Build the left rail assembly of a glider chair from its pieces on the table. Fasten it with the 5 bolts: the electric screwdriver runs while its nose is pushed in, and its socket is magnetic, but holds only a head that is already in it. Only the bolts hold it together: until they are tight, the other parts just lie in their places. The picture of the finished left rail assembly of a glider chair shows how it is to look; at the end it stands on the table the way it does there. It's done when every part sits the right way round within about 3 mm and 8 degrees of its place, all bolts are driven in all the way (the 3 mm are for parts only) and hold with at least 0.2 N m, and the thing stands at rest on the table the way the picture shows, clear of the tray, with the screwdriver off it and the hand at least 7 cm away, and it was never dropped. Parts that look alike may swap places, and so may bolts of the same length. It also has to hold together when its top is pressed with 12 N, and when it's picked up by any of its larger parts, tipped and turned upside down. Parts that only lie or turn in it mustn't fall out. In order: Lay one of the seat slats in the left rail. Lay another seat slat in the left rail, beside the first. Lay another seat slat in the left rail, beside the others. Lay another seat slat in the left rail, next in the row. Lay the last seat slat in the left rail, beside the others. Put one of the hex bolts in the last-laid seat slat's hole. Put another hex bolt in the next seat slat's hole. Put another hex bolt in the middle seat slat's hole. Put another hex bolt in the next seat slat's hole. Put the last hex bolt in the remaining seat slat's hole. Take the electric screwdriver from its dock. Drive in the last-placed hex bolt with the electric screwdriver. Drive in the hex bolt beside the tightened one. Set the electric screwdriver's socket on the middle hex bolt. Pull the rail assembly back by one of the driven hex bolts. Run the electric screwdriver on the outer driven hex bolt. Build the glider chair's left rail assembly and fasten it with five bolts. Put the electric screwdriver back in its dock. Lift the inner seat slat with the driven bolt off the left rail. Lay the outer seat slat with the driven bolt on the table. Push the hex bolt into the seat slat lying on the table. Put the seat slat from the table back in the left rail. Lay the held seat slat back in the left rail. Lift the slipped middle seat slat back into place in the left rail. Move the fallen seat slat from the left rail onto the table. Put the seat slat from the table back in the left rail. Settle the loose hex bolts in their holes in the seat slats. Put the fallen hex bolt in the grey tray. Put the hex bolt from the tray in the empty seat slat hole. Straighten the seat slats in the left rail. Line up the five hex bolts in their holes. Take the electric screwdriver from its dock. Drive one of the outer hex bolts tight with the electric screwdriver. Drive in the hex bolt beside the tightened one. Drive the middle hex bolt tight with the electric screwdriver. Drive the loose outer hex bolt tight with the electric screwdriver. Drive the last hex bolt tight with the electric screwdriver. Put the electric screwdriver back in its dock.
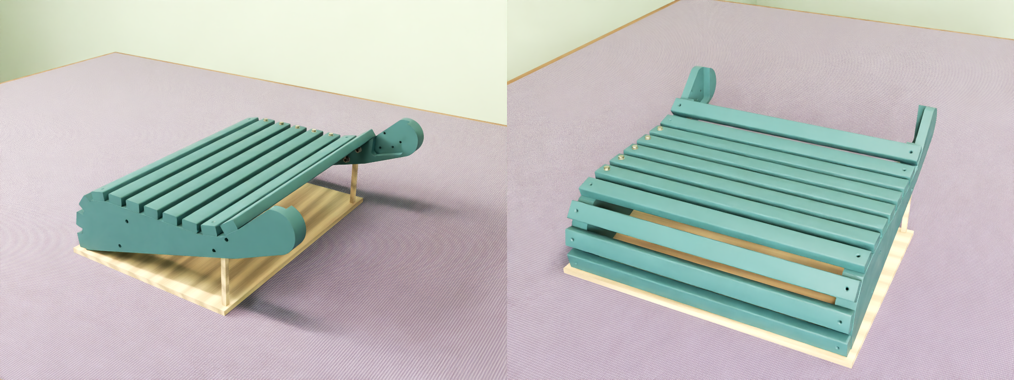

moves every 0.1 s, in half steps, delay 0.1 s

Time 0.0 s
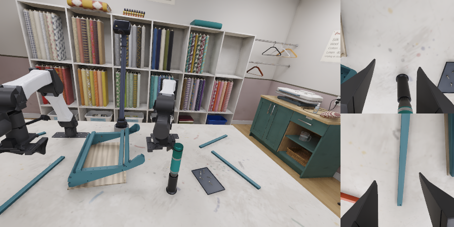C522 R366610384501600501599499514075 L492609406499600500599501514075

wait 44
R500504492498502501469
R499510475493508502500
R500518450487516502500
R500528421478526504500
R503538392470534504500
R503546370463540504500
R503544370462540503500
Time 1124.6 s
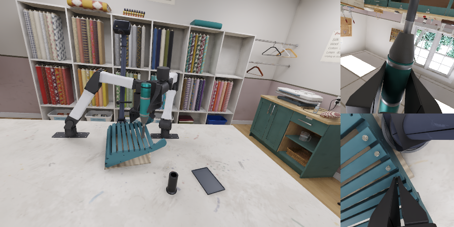C522 R443612485503600502502498600005 L473551390463506407593495463037

hold
hold
hold
hold
hold
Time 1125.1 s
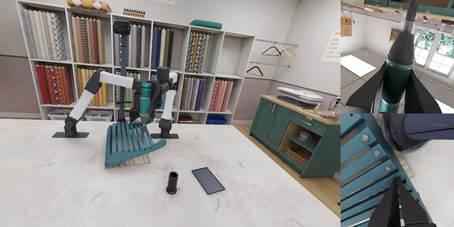C522 R443612485503600502502498600005 L473551390463506407593495463037

hold
hold
hold
hold
hold
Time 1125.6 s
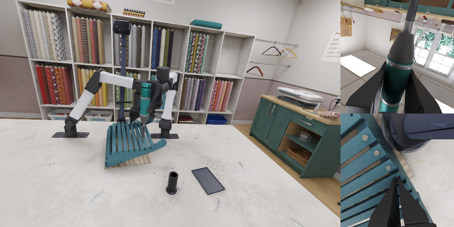C522 R443612485503600502502498600005 L473551390463506407593495463037

hold
hold
hold
hold
hold
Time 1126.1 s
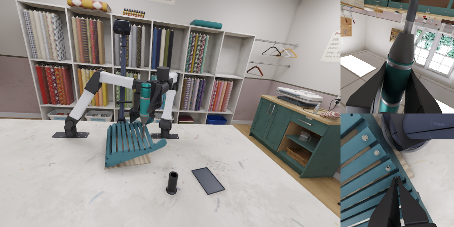C522 R443612485503600502502498600005 L473551390463506407593495463037

hold
hold
hold
hold
hold
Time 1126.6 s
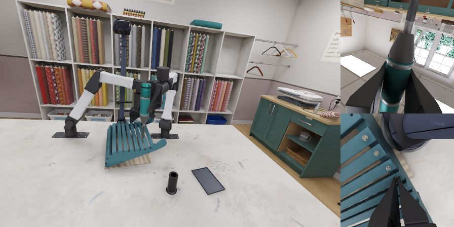C522 R443612485503600502502498600005 L473551390463506407593495463037

hold
hold
hold
hold
hold
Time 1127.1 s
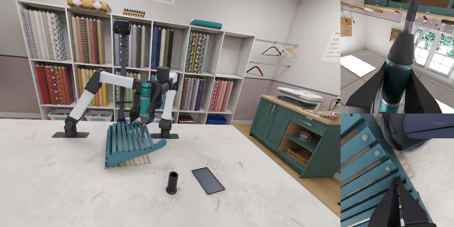C522 R443612485503600502502498600005 L473551390463506407593495463037

hold
hold
hold
hold
hold
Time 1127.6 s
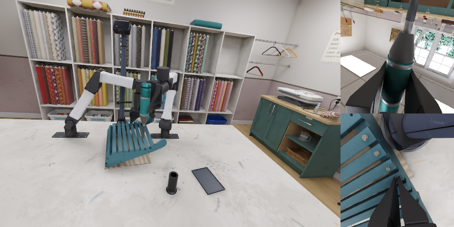C522 R443612485503600502502498600005 L473551390463506407593495463037

hold
hold
hold
hold
R499506498499494504500
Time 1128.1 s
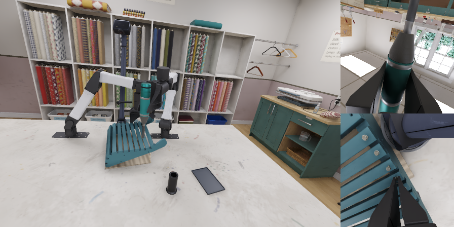C522 R443612485503600502502498600005 L473551390463506407593495463037

R497504495499486502500
R498502491499478502500
R500500487498470499500
R499498483498460499500
R500498477496448499500
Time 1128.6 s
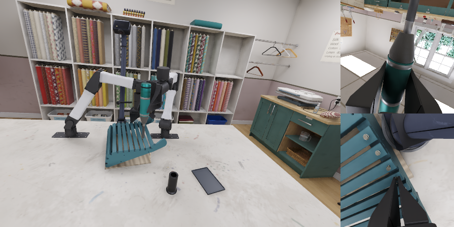C522 R443612485503600503499498600005 L473551390463506407593495463037

R502498471496440499500
R503498468494432498500
R507498462492428498500
R508498459490426497500
R512498453488426497500
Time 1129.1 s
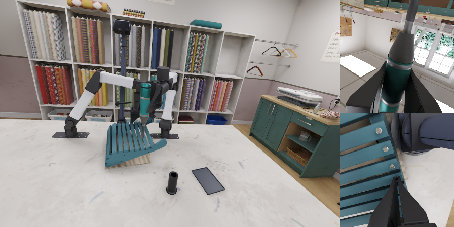C522 R444612484503600506474495596005 L473551390463506407593495463037

R515498448487428496500
R518498445485428494500
R521498442483428493500
R526498439482428491500
R531498436482424491500
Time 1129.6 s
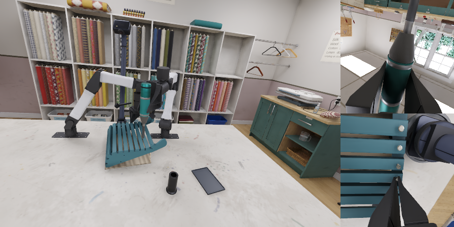C522 R444612484501600509443493582004 L473551390463506407593495463037

R536498434481422488500
R541500431479420487500
R546498428477422485500
R551498427476422482500
R553498426476432482500
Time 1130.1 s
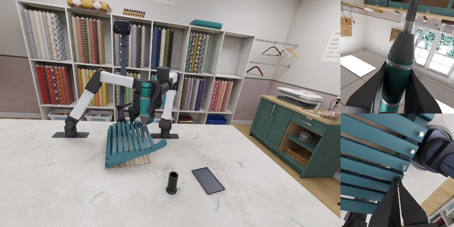C522 R444611483498599512419491558004 L473551390463506407593495463037

hold
R553498428475464480500
hold
hold
hold
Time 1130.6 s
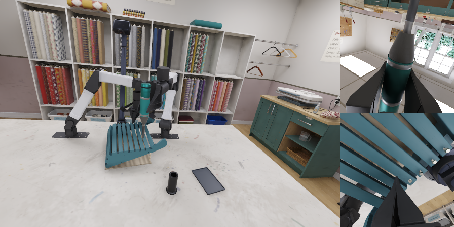C522 R449610476502600506407500536000 L473551390463506407593495463037

hold
hold
hold
hold
hold
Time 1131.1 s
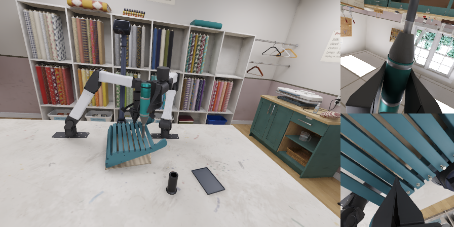C522 R450610475504600503406503533000 L473551390463506407593495463037

hold
hold
hold
hold
hold
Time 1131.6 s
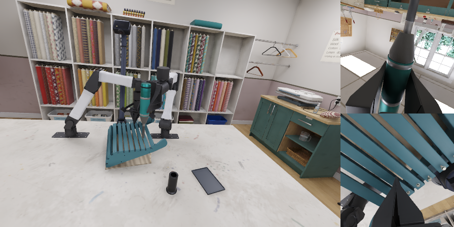C522 R450610475504600503406503533000 L473551390463506407593495463037

hold
hold
hold
hold
hold
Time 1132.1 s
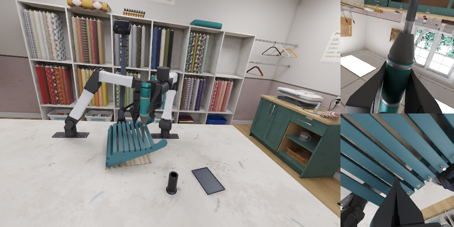C522 R450610475504600503406503533000 L473551390463507407593495463037

hold
hold
hold
hold
hold
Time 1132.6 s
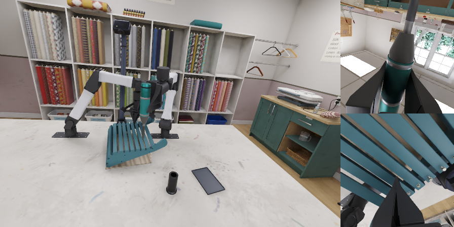C522 R450610475504600503406503533000 L473551390463507407593495463037

hold
hold
hold
hold
hold
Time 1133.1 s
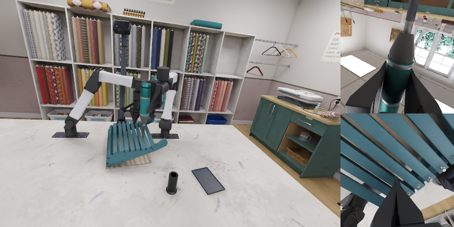C522 R450610475504600503406503533000 L473551390463507407593495463037

hold
hold
hold
hold
hold
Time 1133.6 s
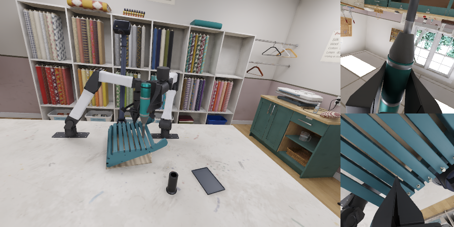C522 R450610475504600503406503533000 L473551390463507407593495463037

hold
hold
hold
hold
hold
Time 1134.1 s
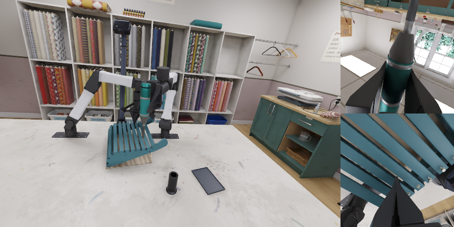C522 R450610475504600503406503533000 L473551390463507407593495463037

hold
hold
hold
hold
hold
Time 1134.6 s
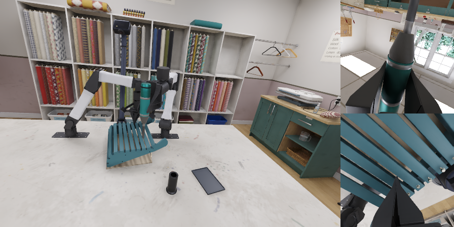C522 R450610475504600503406503533000 L473551390463507407593495463037

hold
hold
hold
hold
hold
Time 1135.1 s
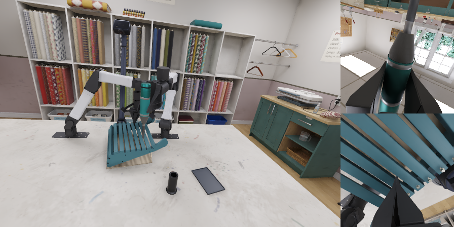C522 R450610475504600503406503533000 L473551390463507407593495463037

hold
hold
hold
hold
hold
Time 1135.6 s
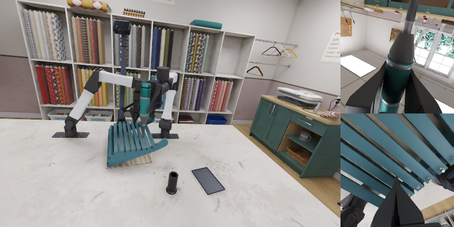C522 R450610475504600503406503533000 L473551390463507407593495463037

hold
hold
hold
hold
hold
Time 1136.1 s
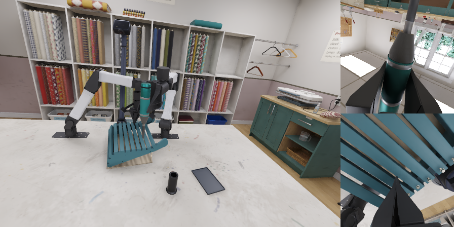C522 R450610475504600503406503533000 L473551390463507407593495463037

hold
hold
hold
hold
R503504497498498499500
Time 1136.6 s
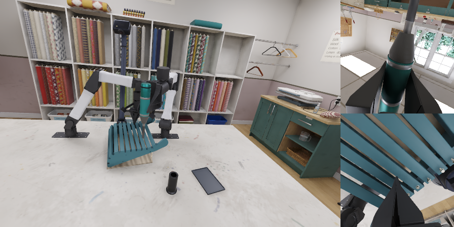C522 R450610475504600503406503533000 L473551390463507407593495463037

R502484499500498494500
R500500500500500500500 L500500500500500500500
hold
hold
hold
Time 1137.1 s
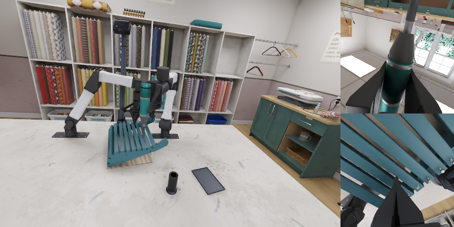C522 R450610475504600503406503533000 L473553390463508407593495462037

hold
hold
hold
hold
hold
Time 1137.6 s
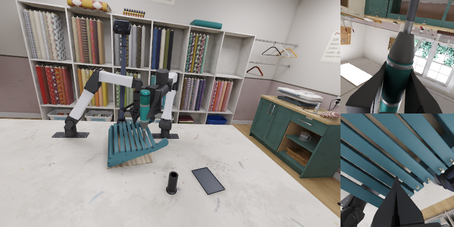C522 R450610475504600503406503533000 L473559391463517409593497462037

hold
hold
hold
hold
hold
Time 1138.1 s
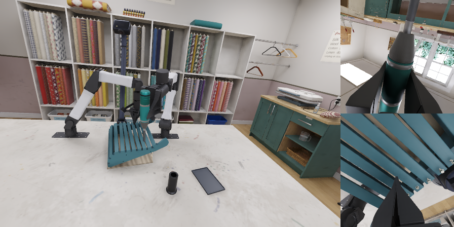C522 R450610475504600503406503533000 L473559391463517409593497462037

hold
hold
hold
hold
hold
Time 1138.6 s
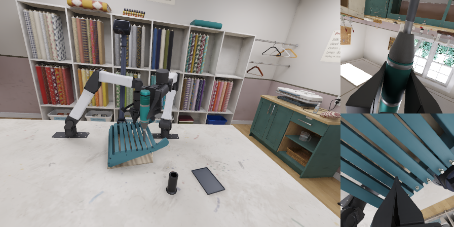C522 R450610475504600503406503533000 L473559391463517409593497462037

hold
hold
hold
hold
hold
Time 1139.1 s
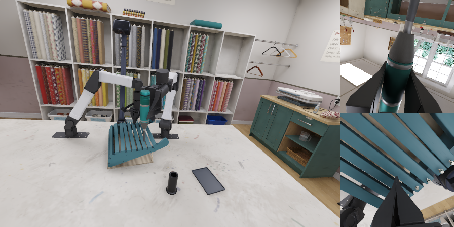C522 R450610475504600503406503533000 L473559391463517409593497462037

hold
hold
hold
hold
hold
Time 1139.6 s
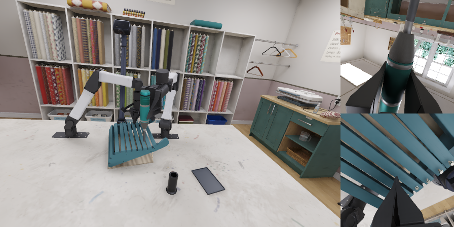C522 R450610475504600503406503533000 L473559391463517409593497462037

hold
hold
hold
hold
hold
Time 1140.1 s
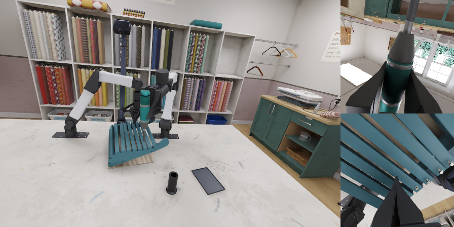C522 R450610475504600503406503533000 L473559391463517409593497462037

hold
hold
hold
hold
hold
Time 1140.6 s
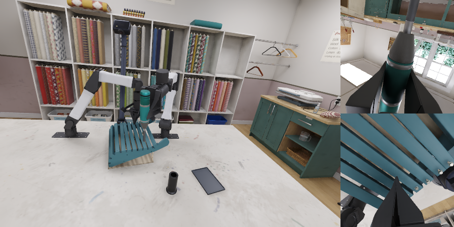C522 R450610475504600503406503533000 L473559391463517409593497462037

hold
hold
hold
hold
hold
